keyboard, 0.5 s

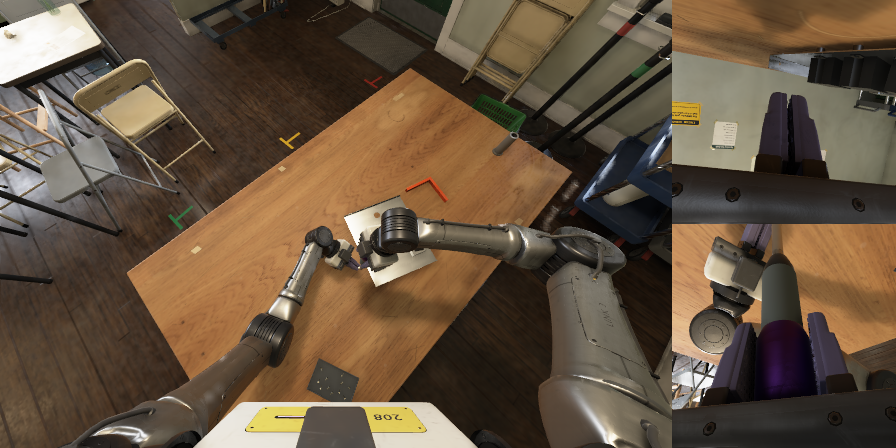R 83 596 139, -26 96 -8, 26 -1 -97, 36. L 67 815 153, 72 55 -42, 51 0 86, 2. Base. Head 0 69. Camera 884, 0 93 36, 100 0 0

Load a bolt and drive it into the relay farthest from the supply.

R> w2 e2 x35 L> x2
